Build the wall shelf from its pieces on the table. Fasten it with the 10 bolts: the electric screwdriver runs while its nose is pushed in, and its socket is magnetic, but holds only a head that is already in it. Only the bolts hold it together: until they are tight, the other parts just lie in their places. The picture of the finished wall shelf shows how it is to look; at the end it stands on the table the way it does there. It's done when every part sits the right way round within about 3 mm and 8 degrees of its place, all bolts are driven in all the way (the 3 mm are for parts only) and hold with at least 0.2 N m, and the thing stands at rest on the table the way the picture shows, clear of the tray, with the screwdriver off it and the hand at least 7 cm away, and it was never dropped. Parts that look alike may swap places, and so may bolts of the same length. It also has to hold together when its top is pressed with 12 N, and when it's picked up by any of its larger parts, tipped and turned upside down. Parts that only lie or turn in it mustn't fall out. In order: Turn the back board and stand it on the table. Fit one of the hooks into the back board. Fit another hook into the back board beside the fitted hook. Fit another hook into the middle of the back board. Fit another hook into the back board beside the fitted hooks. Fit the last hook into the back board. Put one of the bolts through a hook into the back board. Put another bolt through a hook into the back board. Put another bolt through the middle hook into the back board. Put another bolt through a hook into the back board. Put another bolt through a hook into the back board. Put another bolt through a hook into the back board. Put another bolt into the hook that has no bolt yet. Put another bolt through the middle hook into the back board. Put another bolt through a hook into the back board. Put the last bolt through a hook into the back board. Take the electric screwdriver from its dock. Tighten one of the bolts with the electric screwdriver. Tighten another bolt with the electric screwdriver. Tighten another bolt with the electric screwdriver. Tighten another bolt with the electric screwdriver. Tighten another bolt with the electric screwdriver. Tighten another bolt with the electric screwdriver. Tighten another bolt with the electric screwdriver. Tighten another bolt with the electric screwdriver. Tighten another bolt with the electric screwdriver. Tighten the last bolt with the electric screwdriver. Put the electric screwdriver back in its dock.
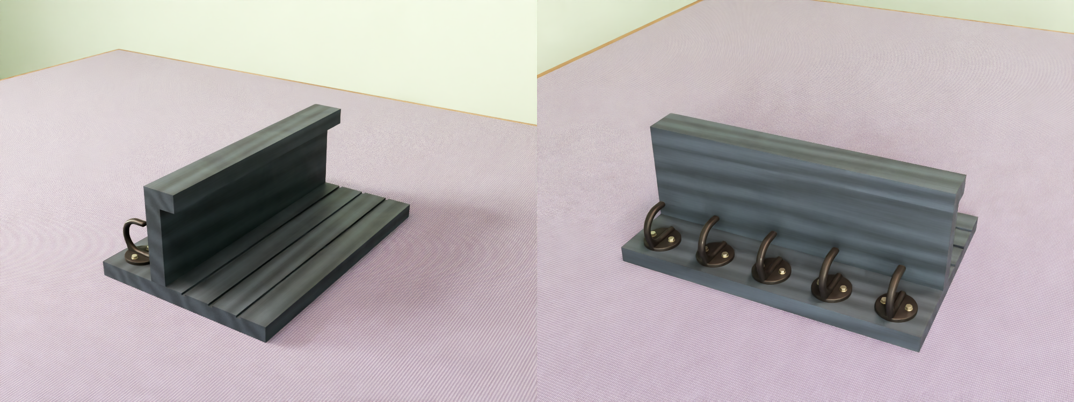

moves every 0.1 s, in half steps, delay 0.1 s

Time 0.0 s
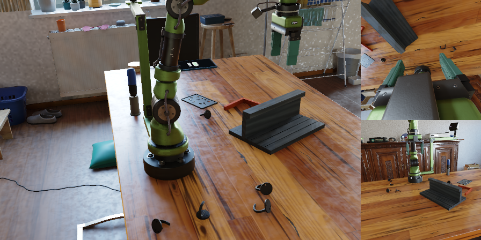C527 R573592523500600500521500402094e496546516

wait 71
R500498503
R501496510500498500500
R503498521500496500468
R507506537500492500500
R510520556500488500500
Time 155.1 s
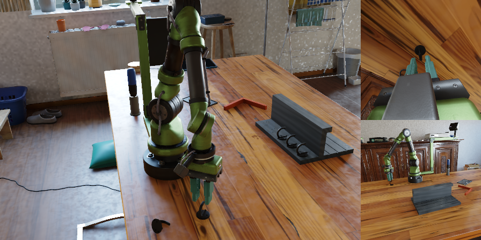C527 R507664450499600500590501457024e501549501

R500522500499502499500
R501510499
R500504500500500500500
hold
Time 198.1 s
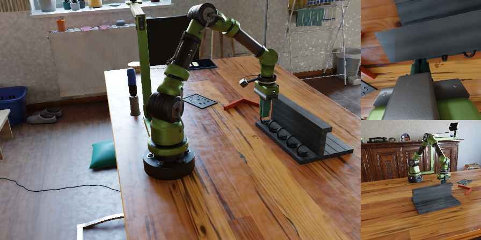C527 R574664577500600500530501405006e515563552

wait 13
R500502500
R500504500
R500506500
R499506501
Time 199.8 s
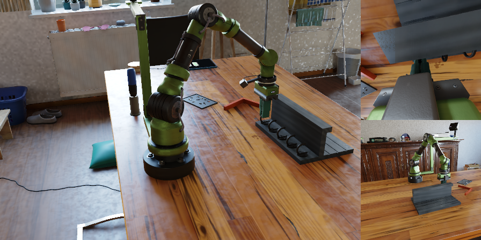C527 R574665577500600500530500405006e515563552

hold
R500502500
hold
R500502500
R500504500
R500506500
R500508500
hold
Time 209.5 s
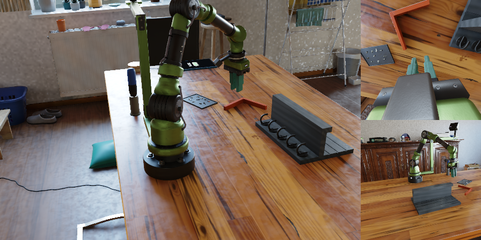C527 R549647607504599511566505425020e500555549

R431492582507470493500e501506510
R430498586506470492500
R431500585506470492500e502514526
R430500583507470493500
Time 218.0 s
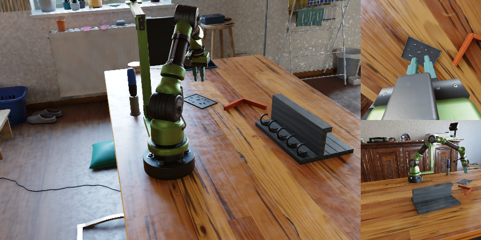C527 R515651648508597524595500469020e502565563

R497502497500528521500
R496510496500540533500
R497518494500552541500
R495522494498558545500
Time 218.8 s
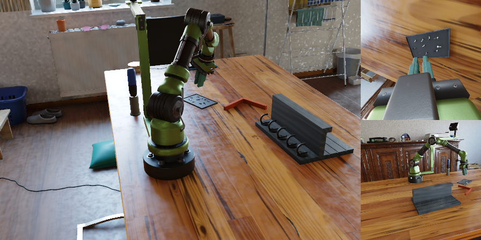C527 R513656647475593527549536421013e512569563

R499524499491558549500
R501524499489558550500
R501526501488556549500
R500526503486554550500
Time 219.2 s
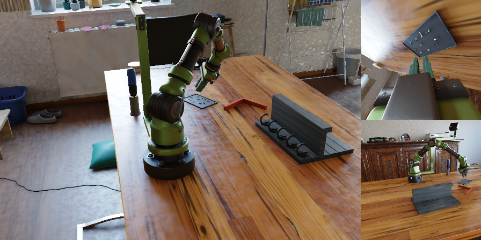C527 R513661646456583535497538407013e519573562

R498526504486554553500
R500526508486552550500
R498524513487546545500
R495520513488536538500
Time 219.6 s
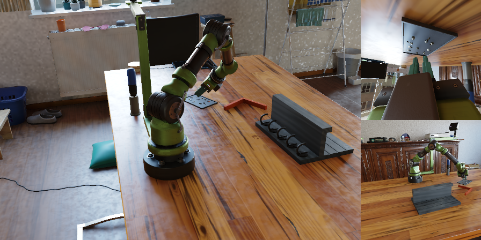C527 R513667648444568548449518416013e527579562

R494514514493524525500e521524500
R492508512497514514500
R495502507498506507500
hold
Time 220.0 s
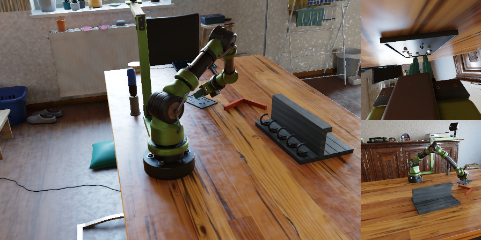C527 R511670651442559555432501427013e531584562

hold
hold
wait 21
R499500501
R492502510
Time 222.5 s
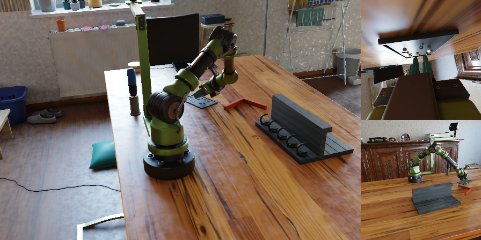C527 R511670651441559555431500427013e532585562

R485502519
R477502529
R473502533
R477504529
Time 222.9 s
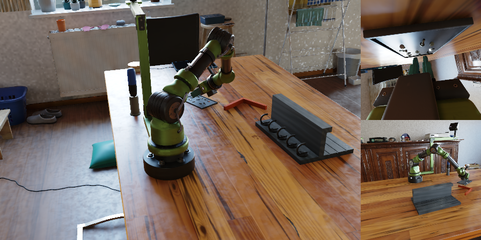C527 R508671655441559555431500427013e530586565

R485508519
R492510510
R497512503
R500510500
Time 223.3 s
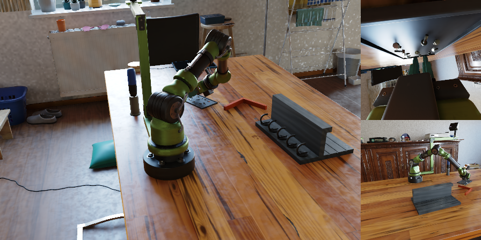C527 R505672659441559555431500427013e528588568

R501506499
hold
hold
R500500500500500500487
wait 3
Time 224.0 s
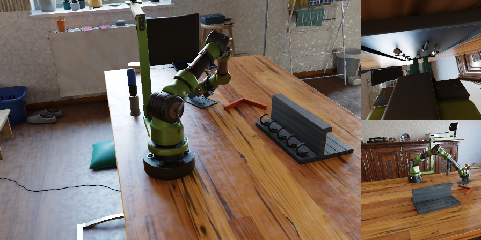C527 R505673659441559555431500427013e529589568

hold
hold
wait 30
R500498500
R500492500
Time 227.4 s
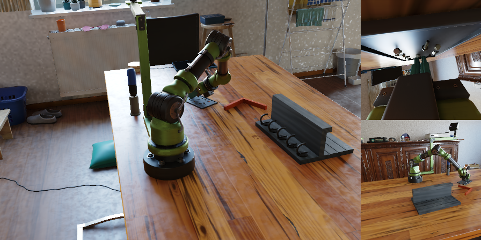C527 R505673659441559555431500427006e529589568

R504482496497500497500
R513468485492500494500
R527460473486500491500
R542456454479500486500
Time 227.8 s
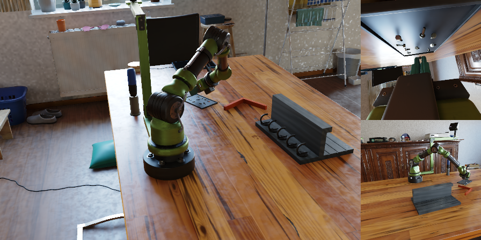C527 R507668657443563553431499427006e527585567

R552456439473500482500
R560464426468502480500
R564474422467502479500
R569480424467502476500
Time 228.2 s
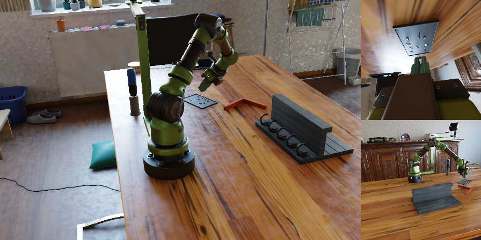C527 R518660643453579540430494429006e519573562

R571484424467504476500
R570488422467506476500
R570490422467508476500
R571492421467508473500
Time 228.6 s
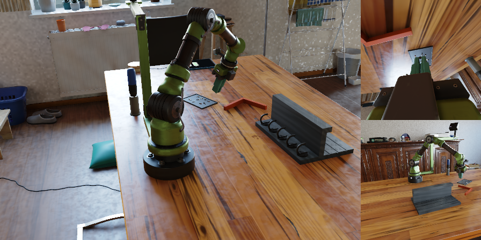C527 R533657627470593521426491434006e514566558

R574494421469508472500
R576498420470510470500
R574502418470510470500
R572504418472510469500
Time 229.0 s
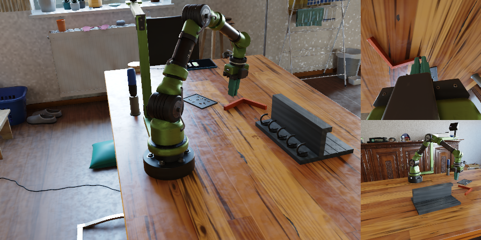C527 R549655610491600501419493441006e510563556

R569506418472512469500
R570510420474512469500
R566520426476510471500
R557530437481508474500
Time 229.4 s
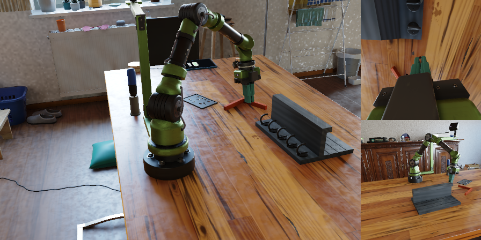C527 R564657593512598482414501449006e507562557

R543538452487506480500
R528544469491504487500
R518542484495502494500
R510536491
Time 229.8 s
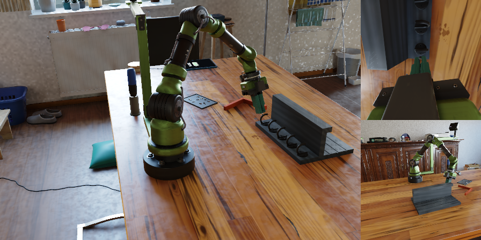C527 R572665584523593472413507452006e508566561

R507524493
R503512497
hold
hold
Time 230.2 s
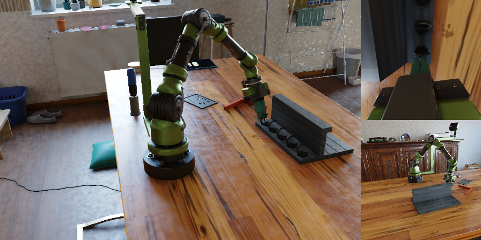C527 R574670583523593472412507452006e510568563

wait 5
R500502500
R499504499
R499504499
R499504499
R500504500
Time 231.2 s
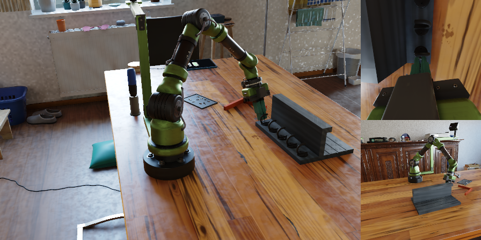C527 R573670582523593472412507452006e510568563

R500504500
hold
hold
hold
hold
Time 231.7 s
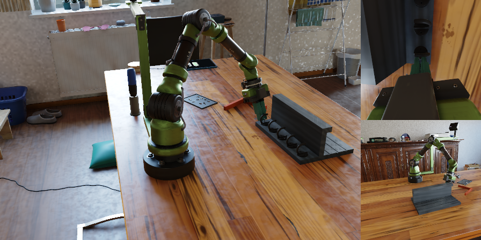C527 R573671582523593472412507452006e510569564

hold
R500502500
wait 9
R500500500500500500514
R500500500500500500504
hold
hold
hold
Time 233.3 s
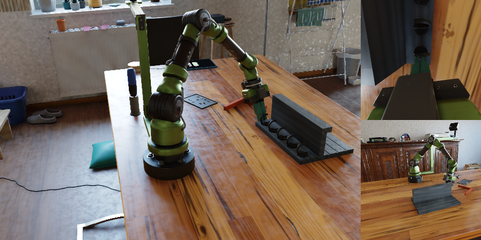C527 R574671582523593472412507452006e510569564

hold
hold
hold
hold
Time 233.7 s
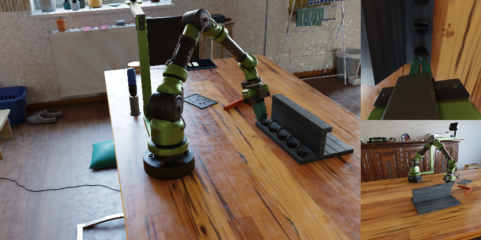C527 R573671582523593472412507452010e510569564

hold
hold
hold
hold
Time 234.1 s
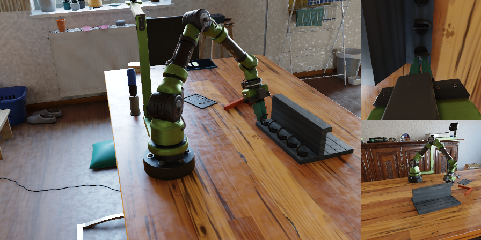C527 R574671582523593472412507452010e510569564

hold
hold
hold
hold
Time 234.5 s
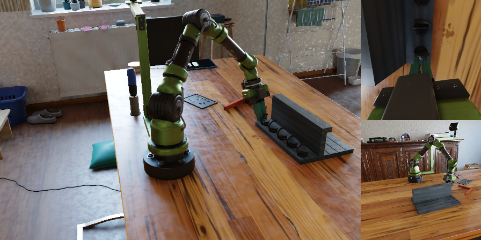C527 R574671582523593472412507452010e510569564

hold
hold
hold
hold
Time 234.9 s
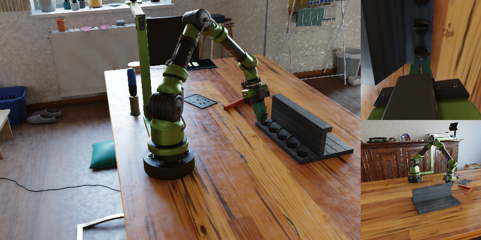C527 R573671582523593472412507452010e510569564

hold
hold
hold
hold
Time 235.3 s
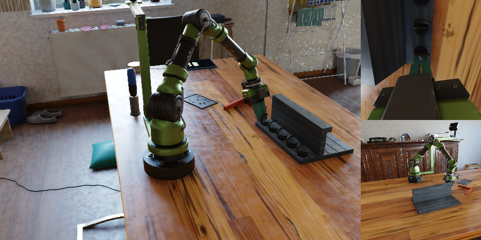C527 R574671582523593472412507452010e510569564

hold
hold
hold
hold
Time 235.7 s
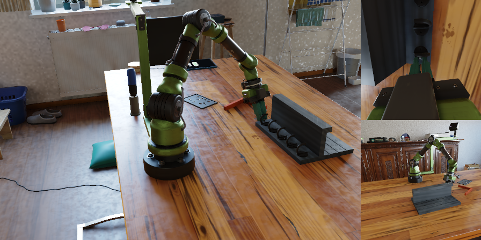C527 R574671582523593472412507452010e510569564

hold
hold
hold
hold
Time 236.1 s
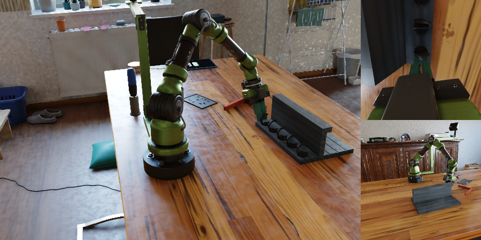C527 R573671582523593472412507452010e510569564

hold
hold
hold
hold
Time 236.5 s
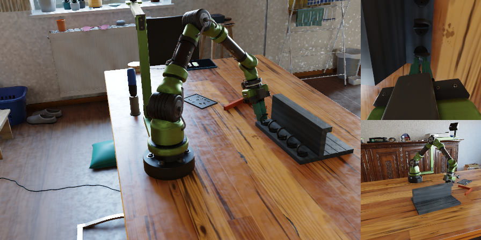C527 R574671582523593472412507452010e510569564

hold
hold
hold
hold
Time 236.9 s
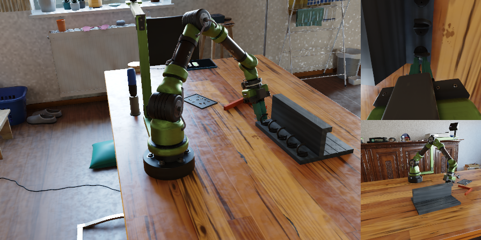C527 R574671582523593472412507452010e510569564

hold
hold
hold
hold
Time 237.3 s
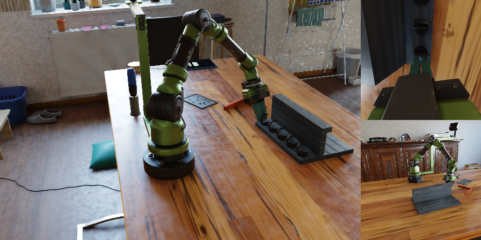C527 R573671582523593472412507452010e510569564

hold
hold
hold
hold
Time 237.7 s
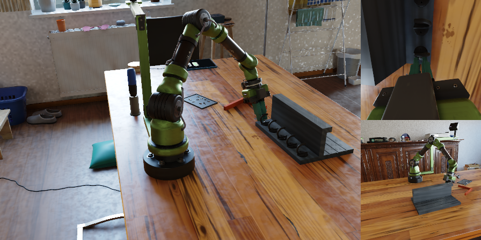C527 R574671582523593472412507452010e510569564

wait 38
R500496500
R496490501
R488478508503500503500
R478466517507500507503
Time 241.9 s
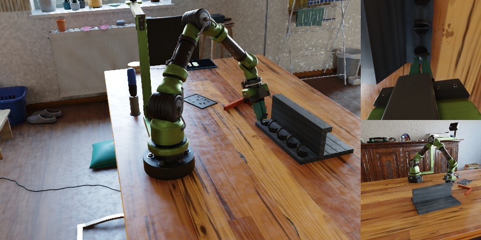C527 R573670582523593472412507452010e510568563

R466460534513496518500
R454460550523494528500
R443468565530494535500
R434478576536492540500
